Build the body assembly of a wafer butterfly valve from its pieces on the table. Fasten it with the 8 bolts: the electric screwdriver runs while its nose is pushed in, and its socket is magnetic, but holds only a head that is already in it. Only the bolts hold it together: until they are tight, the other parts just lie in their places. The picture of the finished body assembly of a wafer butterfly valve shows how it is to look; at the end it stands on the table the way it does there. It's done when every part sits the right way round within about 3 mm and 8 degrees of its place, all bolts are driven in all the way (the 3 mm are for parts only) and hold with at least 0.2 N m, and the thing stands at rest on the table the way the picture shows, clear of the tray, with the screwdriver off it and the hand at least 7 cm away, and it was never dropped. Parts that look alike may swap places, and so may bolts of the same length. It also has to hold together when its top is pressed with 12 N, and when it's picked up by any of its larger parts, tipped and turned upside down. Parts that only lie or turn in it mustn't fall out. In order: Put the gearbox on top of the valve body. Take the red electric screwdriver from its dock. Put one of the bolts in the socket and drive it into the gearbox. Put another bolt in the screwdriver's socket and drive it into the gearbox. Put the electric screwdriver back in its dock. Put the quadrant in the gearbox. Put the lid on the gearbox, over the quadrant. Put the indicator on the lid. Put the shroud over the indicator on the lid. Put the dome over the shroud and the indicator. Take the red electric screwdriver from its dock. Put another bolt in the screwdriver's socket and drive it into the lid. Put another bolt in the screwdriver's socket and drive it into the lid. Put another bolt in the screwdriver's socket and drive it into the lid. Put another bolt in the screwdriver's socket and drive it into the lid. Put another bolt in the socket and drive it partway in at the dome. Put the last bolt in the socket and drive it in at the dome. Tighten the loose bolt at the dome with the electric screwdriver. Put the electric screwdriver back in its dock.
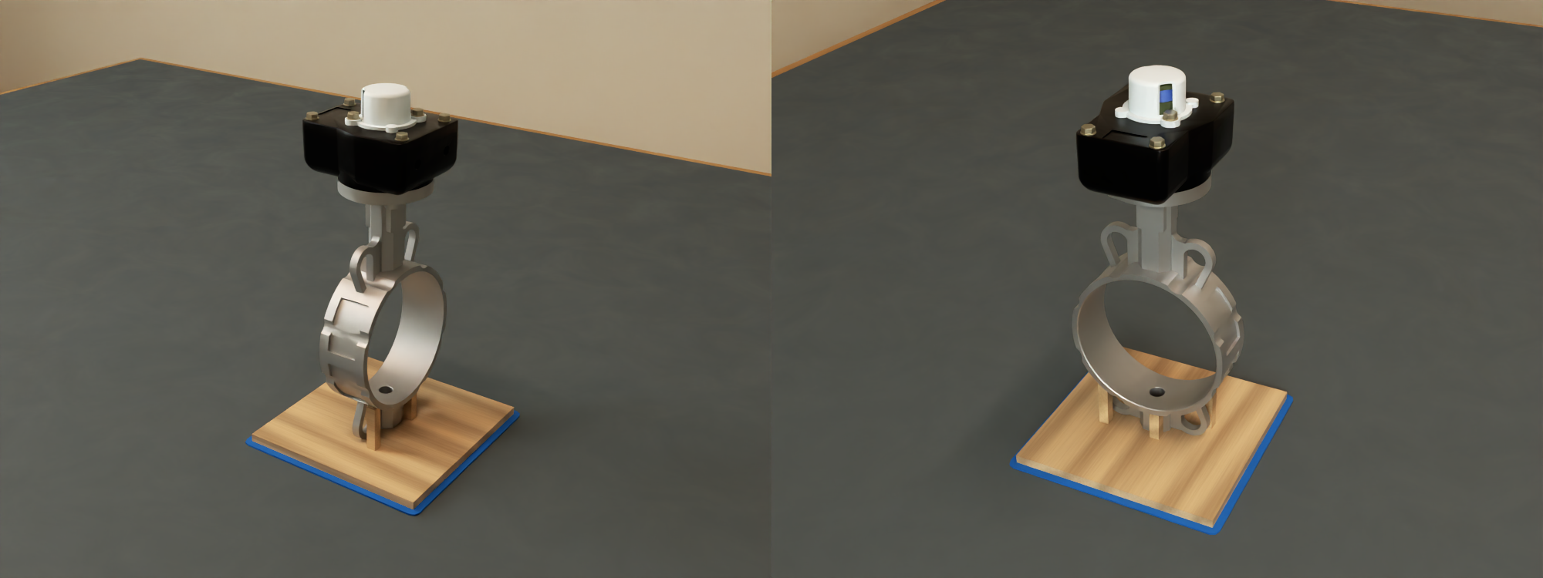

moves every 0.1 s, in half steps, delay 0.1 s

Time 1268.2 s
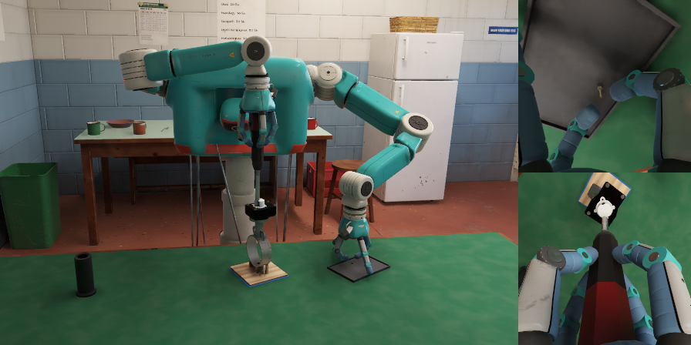C515 R498559526501600502532502405021t500483623i518500622m500518623r484500623e427518538 L564645544501600500406501466019t500516611i590500614m500484611r405500610e613564590

Ri471507481m501469479r529507481
Ri471507481r529507481
Ri471507481m501468478r529507481
Ri471507481m501468478r529507481
Ri471507481m501468478r529507481
Ri471507481m501469479r529507481
R500496498i471507481m501469479r529507481 L498498502500508500500
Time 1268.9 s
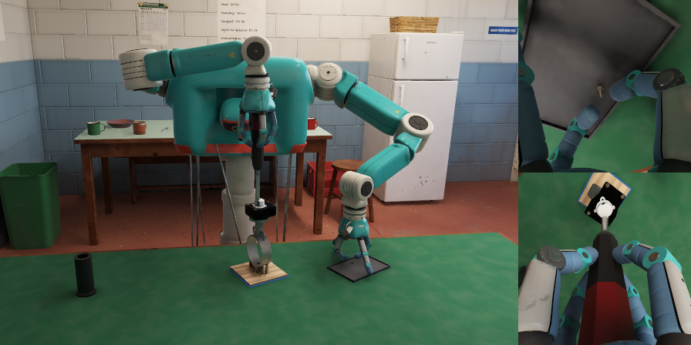C515 R498559526501600502532502405021t500483623i518500622m500518623r484500623e427518538 L564645544501600500406501466019t500516611i590500614m500484611r405500610e613564590

R499498496i470507481m501469479r529507481 L498504502500518502500
R499500496i470507481m501468478r529507481 L498508502500520502500
R500500500i471507481m501468478r529507481 L500508502500516500500
R502500502i470507481m501468478r529507481 L498508500
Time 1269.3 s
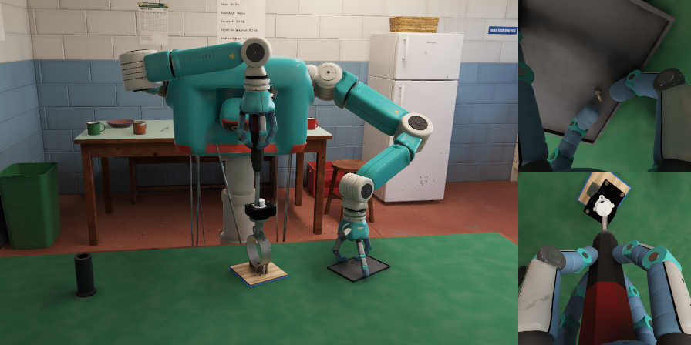C515 R498560525501600503532502405021t500483623i518500622m500518623r484500623e427518538 L564647545500600500403500476019t500516611i590500614m500484611r405500610e613564590

R502502502i470507481m501469479r529507481 L498508500i505500496
R500500502i470507481m501469479r529507481 L498506500
Ri470507480m501469478r529507481 Li504500496
Ri470507481m501468478r529507481 Li504500496
